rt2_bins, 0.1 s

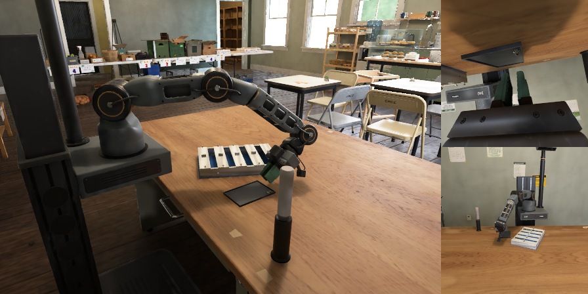R 428 -299 61, -78 5 -62, -8 -100 2, 13. Base. Camera -169 -915 514, 52 77 -38, 83 -56 -2

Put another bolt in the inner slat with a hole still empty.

0 127 126 123 129 128 129 220 128 128 128
